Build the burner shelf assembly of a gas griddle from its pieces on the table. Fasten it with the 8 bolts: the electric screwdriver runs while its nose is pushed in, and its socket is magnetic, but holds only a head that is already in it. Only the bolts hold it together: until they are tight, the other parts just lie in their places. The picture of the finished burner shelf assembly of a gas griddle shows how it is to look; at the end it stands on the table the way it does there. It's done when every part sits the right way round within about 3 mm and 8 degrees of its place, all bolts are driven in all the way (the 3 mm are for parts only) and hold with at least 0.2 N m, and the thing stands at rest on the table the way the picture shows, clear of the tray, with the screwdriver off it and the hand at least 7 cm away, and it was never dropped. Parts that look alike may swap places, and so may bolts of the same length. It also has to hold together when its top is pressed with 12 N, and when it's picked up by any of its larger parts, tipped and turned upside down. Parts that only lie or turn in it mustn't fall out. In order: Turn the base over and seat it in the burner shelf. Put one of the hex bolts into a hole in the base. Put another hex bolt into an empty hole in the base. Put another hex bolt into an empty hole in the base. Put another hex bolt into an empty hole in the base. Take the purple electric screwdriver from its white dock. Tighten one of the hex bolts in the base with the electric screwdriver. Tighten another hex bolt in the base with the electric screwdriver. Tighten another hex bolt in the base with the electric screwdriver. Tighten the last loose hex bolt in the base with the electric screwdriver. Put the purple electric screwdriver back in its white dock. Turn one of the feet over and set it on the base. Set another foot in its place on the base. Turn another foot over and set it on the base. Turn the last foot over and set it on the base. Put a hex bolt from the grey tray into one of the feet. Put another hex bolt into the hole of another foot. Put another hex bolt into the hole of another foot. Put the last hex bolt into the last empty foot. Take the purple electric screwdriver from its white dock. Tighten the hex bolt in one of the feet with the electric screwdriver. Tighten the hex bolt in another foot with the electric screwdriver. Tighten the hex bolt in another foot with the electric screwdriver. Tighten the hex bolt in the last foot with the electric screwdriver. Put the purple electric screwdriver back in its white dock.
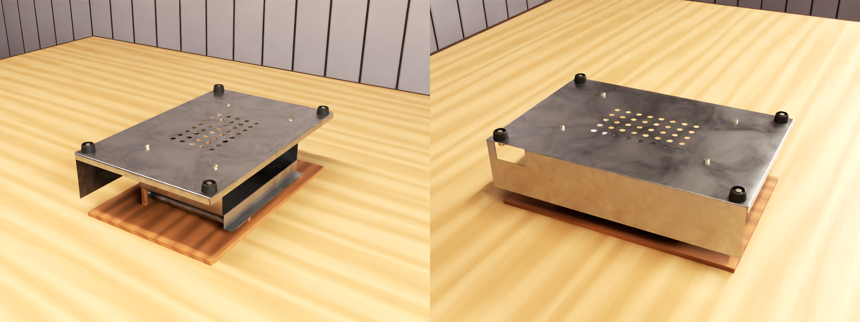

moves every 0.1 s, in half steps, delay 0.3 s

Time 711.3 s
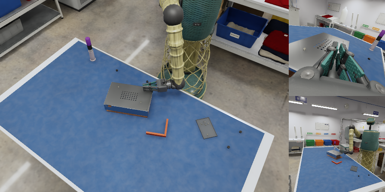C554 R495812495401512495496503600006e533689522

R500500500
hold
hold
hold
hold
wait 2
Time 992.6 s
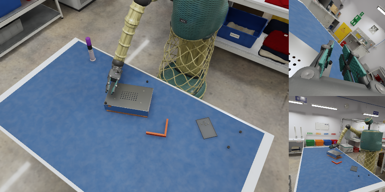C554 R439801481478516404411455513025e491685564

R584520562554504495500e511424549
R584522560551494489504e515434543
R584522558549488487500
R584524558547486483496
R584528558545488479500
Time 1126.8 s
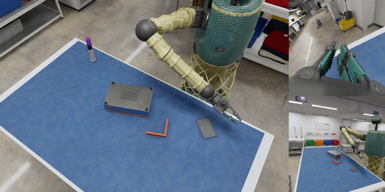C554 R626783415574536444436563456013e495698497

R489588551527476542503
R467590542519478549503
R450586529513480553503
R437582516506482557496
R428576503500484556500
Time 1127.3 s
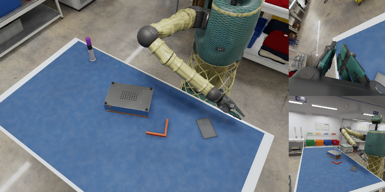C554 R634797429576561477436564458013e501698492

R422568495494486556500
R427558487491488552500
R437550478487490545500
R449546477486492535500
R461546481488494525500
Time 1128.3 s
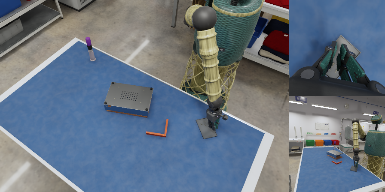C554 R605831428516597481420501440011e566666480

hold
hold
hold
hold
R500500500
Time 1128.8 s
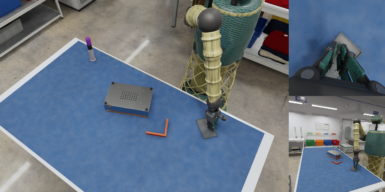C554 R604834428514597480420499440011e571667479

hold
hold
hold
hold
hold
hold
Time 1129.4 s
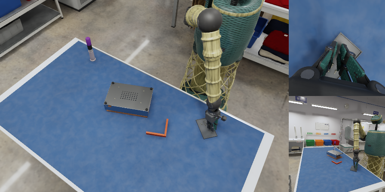C554 R604834428514597480420499440011e571667479

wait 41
R498502502500502500500
R494504504500504500500
R494504506500506500500
R494504506500506500500
R492504505500506500500
R492506505500506500500
R494506506500506500500
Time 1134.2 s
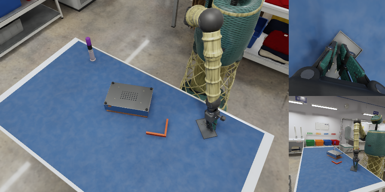C554 R603835429514597480418500443011e572667479

R496506506500506500500
R496506504
R498508502
R498508500
R500508500
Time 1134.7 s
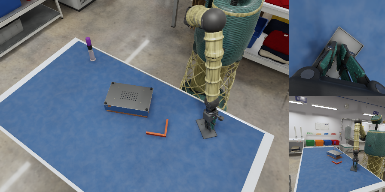C554 R601836431513597479415500447011e575667479

R500506500
R500506500
R500504500
R500500500
hold
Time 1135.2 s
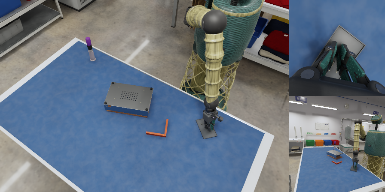C554 R600838431513597479415500447011e576669478

hold
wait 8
R498500504
R498500506
R495500508
R495500510
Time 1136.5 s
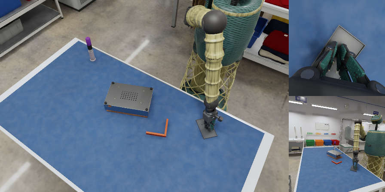C554 R600838431513597479415500447011e576669478

R495500508
R498500506
R498500504
hold
hold
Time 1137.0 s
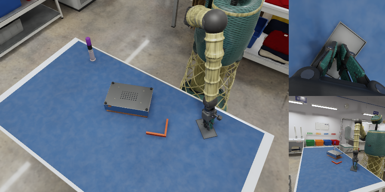C554 R599838433513597479415500447011e577668478

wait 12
R500500500500500500503
hold
R500502500
R502502500500500500495
R502502500500500500493
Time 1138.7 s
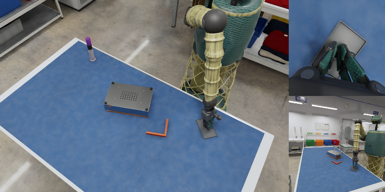C554 R599838433513597479415500447011e577668478

R500502500500500500492
hold
hold
hold
hold
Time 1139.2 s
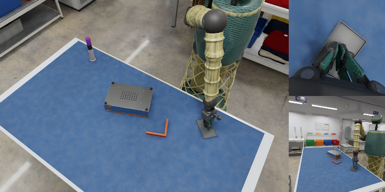C554 R599838433513597479415500447006e577668478

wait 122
R500494500
R500476500
R492460505498502496500
R473454516493508490500
R452458525489514481500
R434466534487518477500
R419470541485522477500
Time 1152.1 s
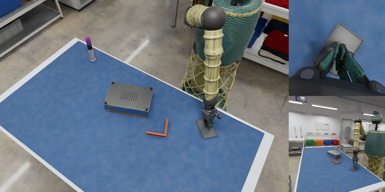C554 R598834433513597479415500448006e573664481

R415472547485524479500
R415474547485526481500
R413476545485528481500e413488543
R411478544487530483500
R409480546487530485500
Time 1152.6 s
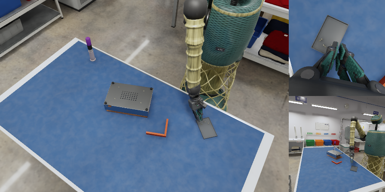C554 R582825442525590465408511461006e551656491

R409480546485532489500
R409480544485534491500
R409480544486534493500
R409482546486534495500
R409484546484532497500
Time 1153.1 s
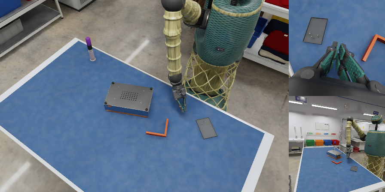C554 R555817455526578444404524488006e527654504

R409484546486534501500
R409484546488534503500
R409482544488534507500e472500526
R409482546487532511500
R409484548487532513500
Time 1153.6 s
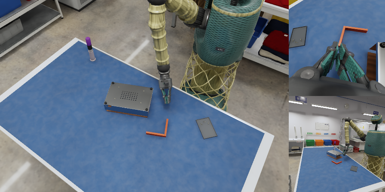C554 R529812468509569428405529515006e509654517

R409484548489532515500
R409484546489532517500
R409484544489530519500
R407486546491530521500
R405486548491530521500
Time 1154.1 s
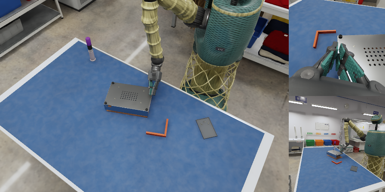C554 R504808481481559422411524539006e501654526

R405486548488530523500
R405488546488532525500
R405490546490532527500
R407492546490532529500
R407492546488532531500
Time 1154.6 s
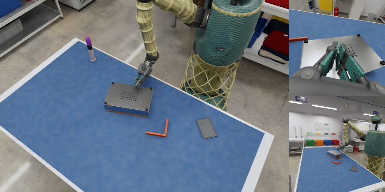C554 R478803494450545426422514561006e494658530

R411494544486532533500
R421496539486530533500
R434502534488526531500
R448508525490522527500
R465514518495516520500
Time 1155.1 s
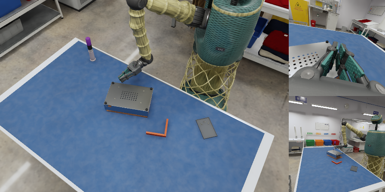C554 R452801507422520441441503580006e483671531

R484520507497508510500
R496522502
hold
R502502498500500500500
hold
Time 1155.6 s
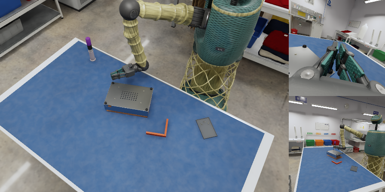C554 R440804514411499455455499589006e474686531

hold
R500500500
hold
hold
hold
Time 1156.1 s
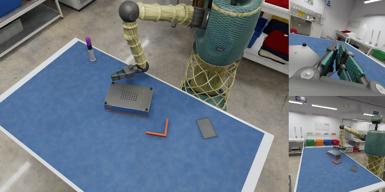C554 R440806513410498455455499590006e473688531

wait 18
R502500500
R502510500
R502518500
R502520500
R502518500
hold
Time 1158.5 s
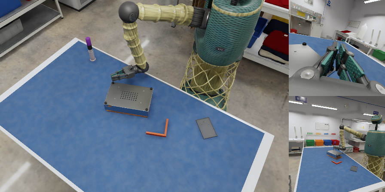C554 R440807514410498455455499590006e473689531

hold
hold
hold
hold
hold
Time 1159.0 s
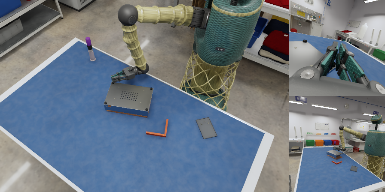C554 R440810513411498455455499589006e471693530

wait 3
R502502500
R502504502
R500506502
R500506500
R502506500
R502506500
hold
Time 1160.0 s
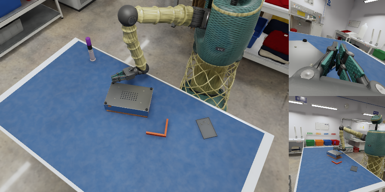C554 R440811514411498455455499589006e471694530

hold
hold
hold
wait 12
R502502500
R502500500
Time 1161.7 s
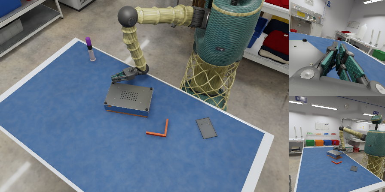C554 R440812514411497455455499590006e471696529

R502498500
hold
R502500500
R502504500
R500506500
R500506500500500500500
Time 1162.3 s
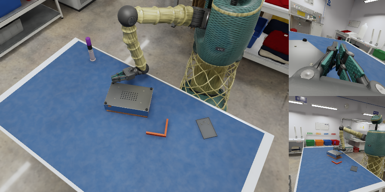C554 R440812514411498455455499589006e471695530

hold
hold
hold
hold
hold
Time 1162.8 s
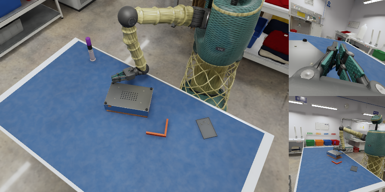C554 R440812514411497455455499589006e471696529

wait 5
R500506498
hold
hold
R500508500
hold
hold
hold
hold
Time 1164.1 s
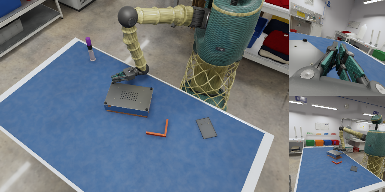C554 R440812514411497455455499589006e471696529

hold
hold
hold
hold
hold
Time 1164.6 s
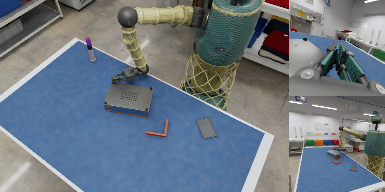C554 R440813514411498455455499589006e471696529

hold
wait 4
R500502500
hold
R502502500
R502500500500500500514
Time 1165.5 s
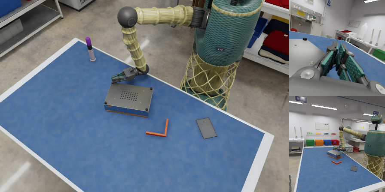C554 R440813514411498455455499589006e471696529

R502500500500500500509
hold
hold
hold
hold
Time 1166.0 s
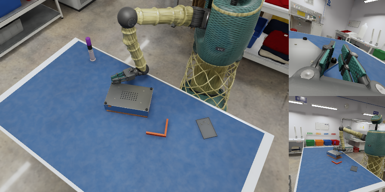C554 R440814514411498455455499589021e470697529

hold
hold
hold
hold
hold
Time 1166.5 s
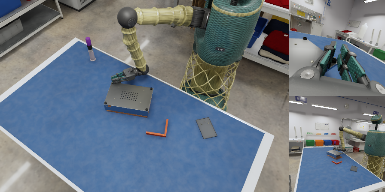C554 R440814514411498455455499589015e470697529

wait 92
R500496500
R500486500
R502474500
R506462496502500498500
R514456493506498494500
R531468482515494489500
R548484471521490481503
R565492462529486478500e560424476
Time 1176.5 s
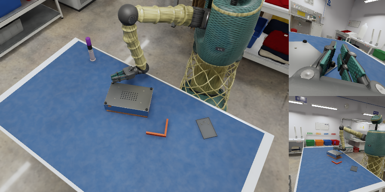C554 R440809514411499455455499589015e472691530

R577496455534482476495
R587500451535480478500
R591502450535478480500
R592506448533476482500
R592508448531474484500
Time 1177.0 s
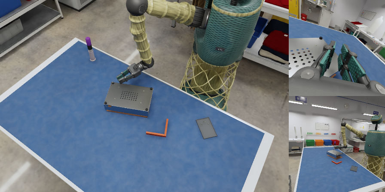C554 R454804505418524448445487582018e487672524

R594508448531472488500
R592508448531472490500
R592508448531472492500e590462468
R592510448530470494500
R592510448528470496500
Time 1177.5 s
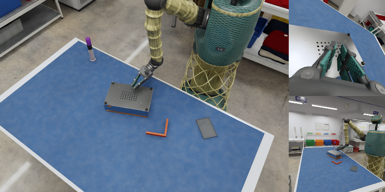C554 R477806493434550444427475564014e511657512

R590510448528470498503
R589510450530468502500
R591510450530468506497
R593512450530470508500
R593512450529470510500
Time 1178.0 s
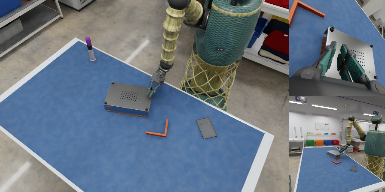C554 R504809478453570446412463529016e539650501

R591512450528472508500e617502487
R581512453522478505500e560496502
R546506473512486501500e501492508
R513502491e457490509
Re437490512
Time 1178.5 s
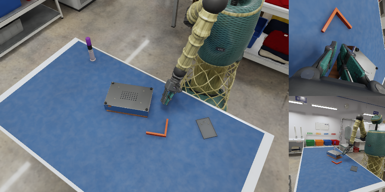C554 R530813464461580455412453492012e577649493

Re439494512
Re441494512
Re439496512
Re439498512
R500500500e439500512
